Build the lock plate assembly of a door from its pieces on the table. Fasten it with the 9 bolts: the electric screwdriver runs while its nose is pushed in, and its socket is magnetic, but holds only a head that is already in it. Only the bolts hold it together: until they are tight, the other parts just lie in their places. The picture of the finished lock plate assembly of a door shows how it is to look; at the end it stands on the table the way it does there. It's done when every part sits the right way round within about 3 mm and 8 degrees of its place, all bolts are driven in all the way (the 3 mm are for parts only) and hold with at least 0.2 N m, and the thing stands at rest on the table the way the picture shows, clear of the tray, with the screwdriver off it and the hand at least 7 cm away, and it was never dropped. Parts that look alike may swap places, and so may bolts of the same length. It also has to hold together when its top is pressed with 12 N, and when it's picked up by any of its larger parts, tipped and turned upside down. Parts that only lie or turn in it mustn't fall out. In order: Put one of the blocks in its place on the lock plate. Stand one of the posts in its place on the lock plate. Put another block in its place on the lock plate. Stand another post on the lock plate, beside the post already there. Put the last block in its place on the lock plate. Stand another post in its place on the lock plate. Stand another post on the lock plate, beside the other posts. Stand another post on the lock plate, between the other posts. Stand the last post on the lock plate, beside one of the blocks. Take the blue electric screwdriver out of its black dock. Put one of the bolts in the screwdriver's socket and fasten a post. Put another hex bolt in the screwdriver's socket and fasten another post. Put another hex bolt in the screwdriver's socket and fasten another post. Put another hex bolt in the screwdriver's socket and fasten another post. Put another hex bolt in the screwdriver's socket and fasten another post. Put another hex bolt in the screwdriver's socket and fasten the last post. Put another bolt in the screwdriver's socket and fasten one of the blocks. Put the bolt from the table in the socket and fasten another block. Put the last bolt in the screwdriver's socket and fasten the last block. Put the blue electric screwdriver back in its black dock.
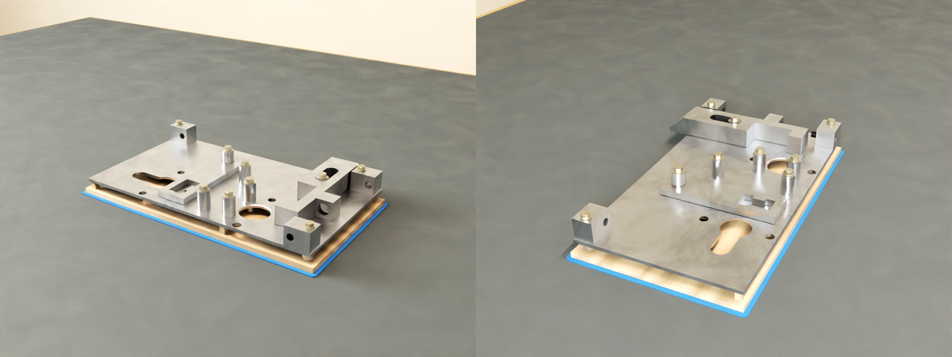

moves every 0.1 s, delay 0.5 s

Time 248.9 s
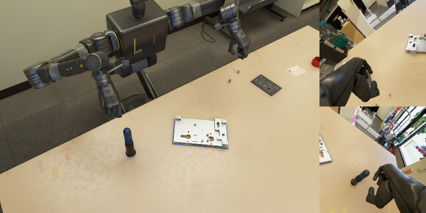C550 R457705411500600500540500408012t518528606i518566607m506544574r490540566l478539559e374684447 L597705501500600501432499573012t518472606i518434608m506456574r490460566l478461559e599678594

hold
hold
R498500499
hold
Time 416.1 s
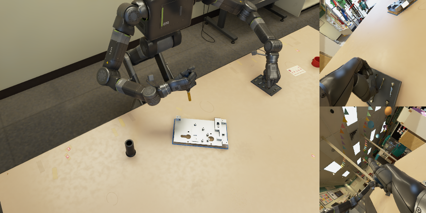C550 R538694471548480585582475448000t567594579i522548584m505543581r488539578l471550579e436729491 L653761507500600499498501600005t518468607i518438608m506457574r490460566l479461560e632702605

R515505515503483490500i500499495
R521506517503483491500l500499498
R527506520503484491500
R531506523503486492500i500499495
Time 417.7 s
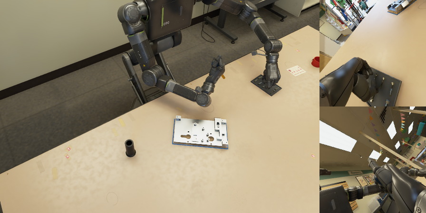C550 R567702500479462590584446497000t567594579i521547584m505542581r488538577l471549578e493734500 L654761507500600500498500600005t518468607i518438608m506457574r490460566l479461560e632702605

hold
hold
hold
hold
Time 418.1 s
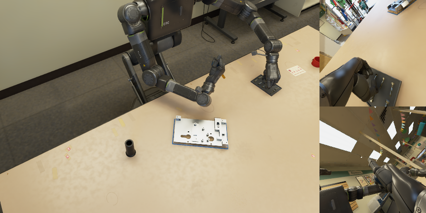C550 R567702500479462590584446497000t567594579i521547584m505542581r488538577l471549578e493734500 L654761507500600500498500600005t518468607i518438608m506457574r490460566l479461560e632702605

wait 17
L499501500500498500500
L499504500500494500500
L498506501500494500500
L498504501
L498503500
L499502500
L499502500
R499499500 L499502501
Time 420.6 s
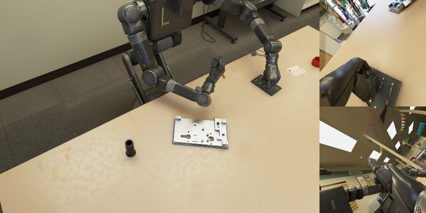C550 R567702500479462590584446497000t567594579i521547584m505542581r488538577l471549578e493734500 L654763507500600500492500600005t518468607i518438608m506457574r490460566l479461560e632702605

L499501501
Lt500499500i500500501
Lt500495500i501504501
hold
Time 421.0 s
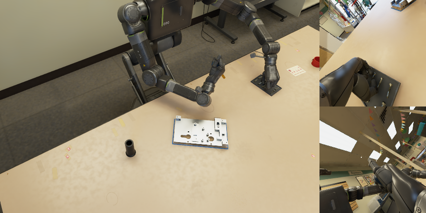C550 R567702500479462590584446497000t567594579i521547584m505542581r488538577l471549578e493734500 L653764507500600499491501600005t518468607i518438608m506457574r490460566l479461560e632703605

L499500501i501505500
Li500505500
Li500505500
Lt500499500i500505500
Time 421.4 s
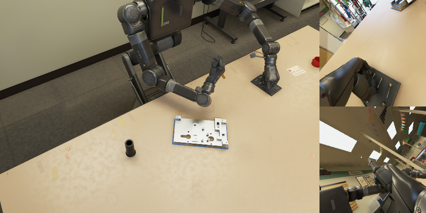C550 R567702500479462590584446497000t567594579i521547584m505542581r488538577l471549578e494734500 L653764507500600499491501600005t518468607i518439607m506457574r490460566l479461560e632703605

Lt499498500
Lt500500499i500501499
Lt500498498i500501499m500500498r500500498l500500498
Lm500500497r500500497
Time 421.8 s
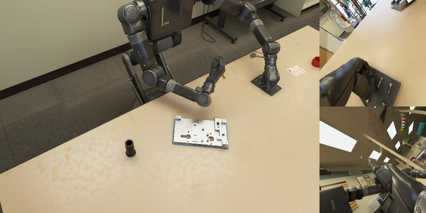C550 R567702500479462590584446497000t567594579i521547584m505542581r488538577l471549578e494734500 L654764507500600499491501600000t518463607i519445608m506457574r490460566l479461560e632703605

Lt500497499i500502499m500500497l500500497
L498500501m500500497r500500497
Lm500500497l500499498
Lr499499498l500499498
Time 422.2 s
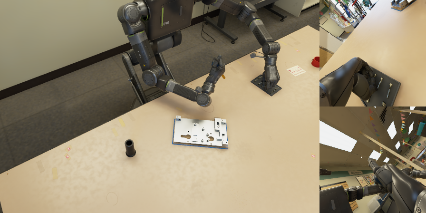C550 R567702500479462590584446497000t567594579i521547584m505542581r488538577l471549578e494734500 L653764507500600499491501600000t517463606i519447608m506457574r490460566l479461560e632703605

Lt501499500m500499498r499499498
L499500500
hold
hold
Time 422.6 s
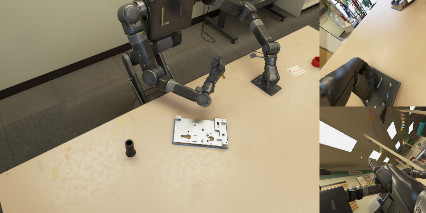C550 R567702500479462590584446497000t567594579i521547584m505542581r488538577l471549578e494734500 L653764507500600499491501600000t517462606i519447607m506457570r491460563l479461557e632703605

Le489520499
hold
L499498501
L499496501i500502500m500500501
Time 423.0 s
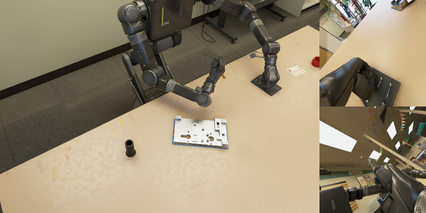C550 R567702500479462590584446497000t567594579i521547584m505542581r488538577l471549578e494734500 L653764507500600499491501600000t518462606i519447607m506456568r490459561l478460555e632703605

L499493501
L499491500r500500501
L499489500
L498488500l501500501
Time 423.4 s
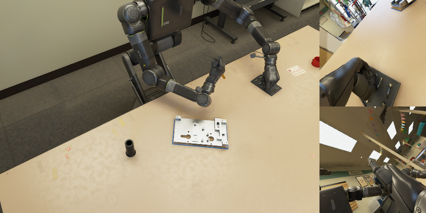C550 R567702500479462590584446497000t567594579i521547584m505542581r488538577l471549578e494734500 L653764507500600500491500600000t518462606i519447607m506456568r490459561l478460555e629708605

L498487501
L499490501
L499494500
hold
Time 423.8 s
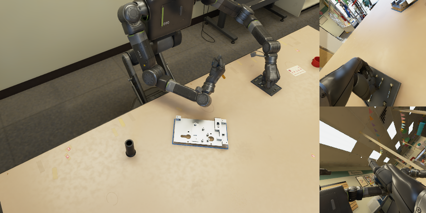C550 R567702500479462590584446497000t567594579i521547584m505542581r488538577l471549578e494734500 L653762507500600500491500600000t518462606i519448608m506456568r490459561l478460555e629707605

hold
hold
hold
hold
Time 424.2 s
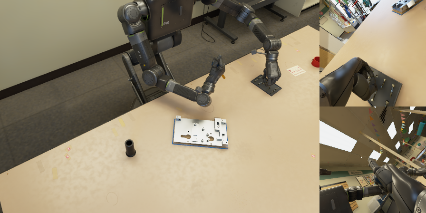C550 R567702500479462590584446497000t567594579i521547584m505542581r488538577l471549578e494734500 L653758508500600500491500600000t518462606i519448608m506456568r490459562l479460556e630706606

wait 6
Lt500499500
hold
hold
hold
Li501502498
hold
hold
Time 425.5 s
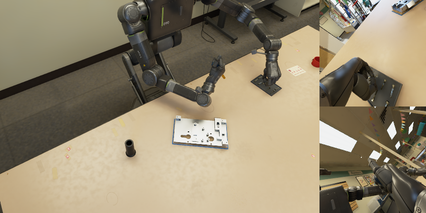C550 R567702500479462590584446497000t567594579i521547584m505542581r488538577l471549578e494734500 L653758507500600500491500600000t518462606i519448608m506456568r490459562l479460556e630706606

Li500502499
hold
hold
hold
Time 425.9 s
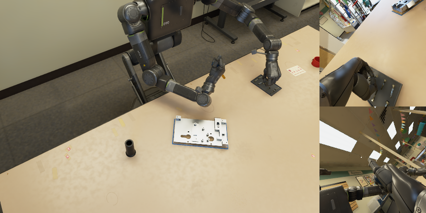C550 R567702500479462590584446497000t567594579i521547584m505542581r488538577l471549578e494734500 L653758507500600500491500600000t518462607i519448608m506456569r490459562l479460556e630706606

hold
hold
hold
hold
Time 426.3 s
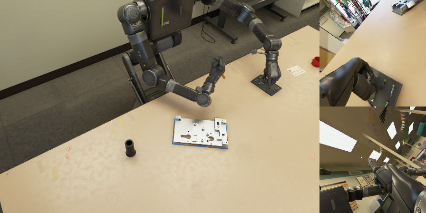C550 R567702500479462590584446497000t567594579i521547584m505542581r488538577l471549578e494734500 L653758507500600500491500600000t518462607i519448607m506456569r490459562l479460556e630706606

hold
hold
Lt500498499
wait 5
L495498500500500501500
L488496500500499504500
L481494500500499507500
L475493500501499510500i500501500
L468493499501499513500
L464494499501498516500
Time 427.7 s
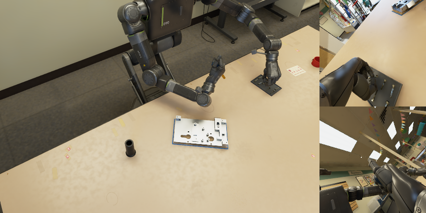C550 R567702500479462590584446497000t567594579i521547584m505542581r488538577l471549578e494734500 L653758507499600500491500600000t518462607i519448607m506456569r490459562l479460556e630706606

L463494499500497518500t500498498i500502499
L465495499500497519500
L467496500500497519500t500498499
L471496500500497519500
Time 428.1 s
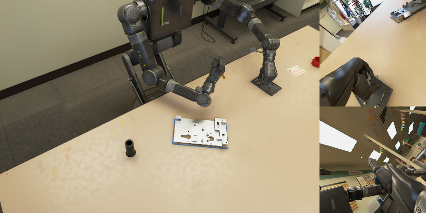C550 R567702500479462590584446497000t567594579i521547584m505542581r488538577l471549578e494734500 L642756507486599500490498599000t518462607i519448608m506456569r490459562l479460556e630706607

L473496500500497519500
L473497500500496519500
L474498501500496519500
L476498501499496518500
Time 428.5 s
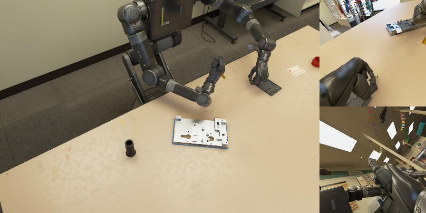C550 R567702500479462590584446497000t567594579i521547584m505542581r488538577l471549578e494734500 L627754507460592499486495599000t518462606i519448608m506456569r490459562l479460556e628709607

L478498501499496518500
L480498501499496518500
L482499501499495519500
L483499501499495519500
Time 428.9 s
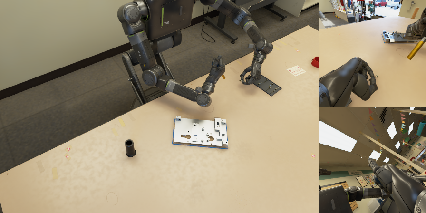C550 R567702500479462590584446497000t567594579i521547584m505542581r488538577l471549578e494734500 L617753507439579497483491598000t518462606i519448608m506456569r490459562l479460556e626711608

L483499500499495518500
L483499499498495518500
L484500499498495518500e488513504
L485501500498495518500
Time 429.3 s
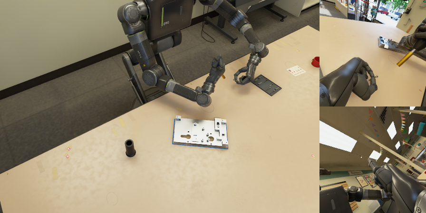C550 R567702500479462590584446497000t567594579i521547584m505542581r488538577l471549578e494734500 L607752507421560492481487597000t518462606i519448608m506456569r490459562l479460556e623716610

L487499500498495516500
L489497500498496513500
L490495499499497509500
L490493497
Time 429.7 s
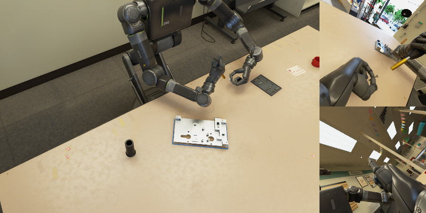C550 R567702500479462590584446497000t567594579i521547584m505542581r488538577l471549578e494734500 L600751506407533483477483596000t518462606i519448608m506456569r490459562l479460556e616723612

L491493496
hold
L498498499
L499498500
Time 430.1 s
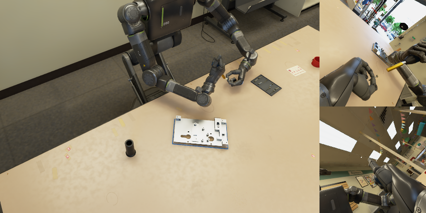C550 R567702500479462590584446497000t567594579i521547584m505542581r488538577l471549578e494734500 L595750506404514477475480595000t518462606i519448608m506456569r490459562l479460556e612727613

hold
hold
hold
hold
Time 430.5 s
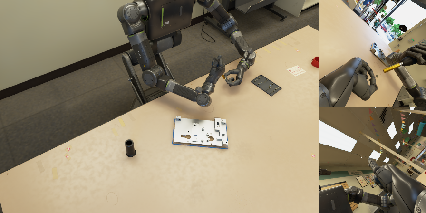C550 R567702500479462590584446497000t567594579i521547584m505542581r488538577l471548578e494734500 L593748505404514477475480595000t518462606i519448608m506456569r490459562l479460556e612727613

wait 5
Li501503498
hold
hold
hold
hold
Lt500499500
hold
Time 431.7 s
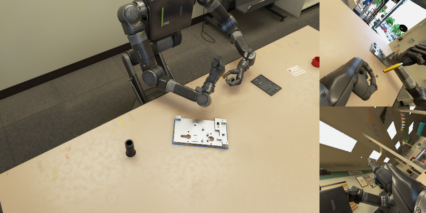C550 R567702500479462590584446497000t567594579i521547584m505542581r488538577l471548578e494734500 L593748505404514477475480595000t518462606i519448608m506456569r490459562l479460556e612727613

hold
hold
Li500502499
Lt500498499
hold
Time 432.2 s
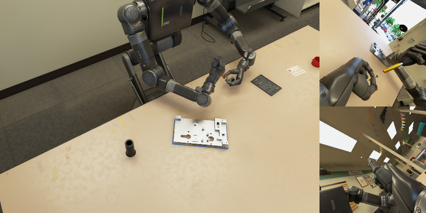C550 R567702500479462590584446497000t567594579i521547584m505542581r488538577l471548578e494734500 L593748505404514477475480595000t518462606i520448608m506456569r490459562l479460556e612727613

hold
hold
hold
hold
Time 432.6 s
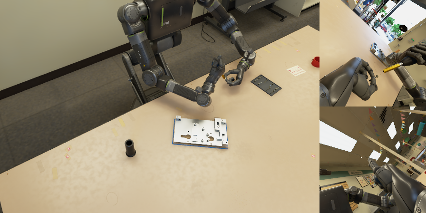C550 R567702500479462590584446497000t567594579i521547584m505542581r488538577l471549578e494734500 L593748505404514477475480595000t518462607i520448608m506456569r490459562l479460556e612727613

hold
hold
L498497498
L498494496499500499500
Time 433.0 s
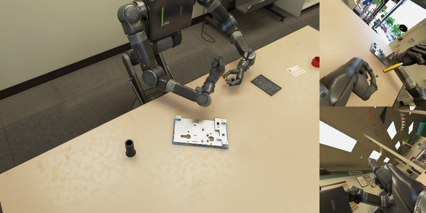C550 R567702500479462590584446497000t567594579i521547584m505542581r488538577l471548578e494734500 L593748505404514477475480595000t518462607i519448608m506456569r490459562l479460556e612727613

L497492494499501498500
L497492494
hold
L499497499
hold
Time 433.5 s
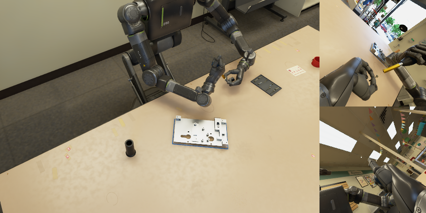C550 R567702500479462590584446497000t567594579i521547584m505542581r488538577l471548578e494734500 L593748505404514477475480595000t518462607i519448608m506456569r490459562l479460556e612727613

hold
hold
hold
hold
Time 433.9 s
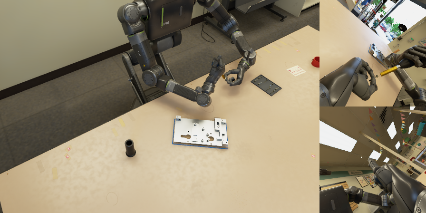C550 R567702500479462590584446497000t567594579i521547584m505542581r488538577l471548578e494734500 L592746502404515478475481595000t518462607i519448608m506456569r490459562l479460556e613727611

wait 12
L499498500499500499500
L498496499497501499500
L497495499496501499500
L498495499497501499500
L498496499
Lt500497498
L498498499
hold
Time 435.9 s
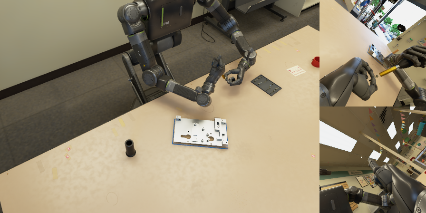C550 R567702500479462590584446497000t567594579i521547584m505542581r488538577l471548578e494734500 L592745502404515478476484596000t518462607i519448608m506456569r490459562l479460556e612727611

L498498500
L497498500
L497498500i500502499
L496499500t501498499
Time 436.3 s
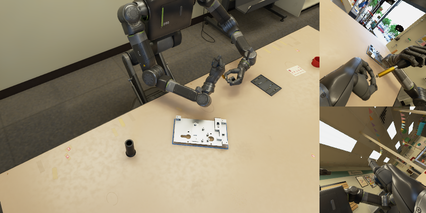C550 R567702500479462590584446497000t567594579i521547584m505542581r488538577l471548578e494734500 L592744502404516478476486596000t518462607i519448608m506456569r490459562l479460556e612728610

L496499499
L496498499
hold
L498498500501501497500t500498499
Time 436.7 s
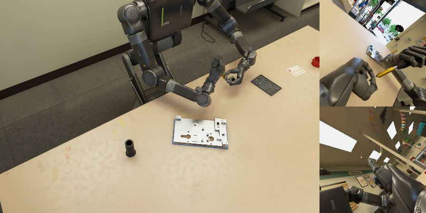C550 R567702500479462590584446497000t567594579i521547584m505542581r488538577l471548578e494734500 L591744501404516478476486596000t518462606i519448608m506456569r490459562l479460556e612728610

L498497500501501494500
L499496500502502492500
L500496500502502492500
L501496499502502492500
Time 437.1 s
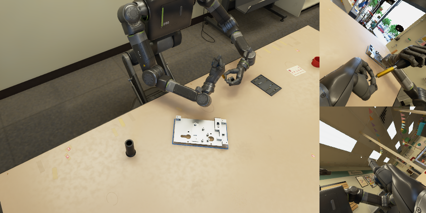C550 R567702500479462590584446497000t567594579i521547584m505542581r488538577l471548578e494734500 L590743501404515478476486596000t518462606i519448608m506456569r490459562l479460556e612728610

L500497500502502493500
L500496500502501495500
L499497500502502497500
L498498499503505500500
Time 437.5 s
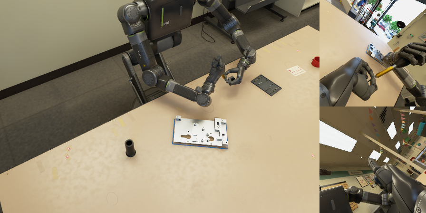C550 R567702500479462590584446497000t567594579i521547584m505542581r488538577l471548578e494734500 L591743501405525481477486596000t518462606i519448608m506456569r490459562l479460556e615725610

L498498499505509503500
L499498499506511504500
L499499499506511504500
L498499499506511504500
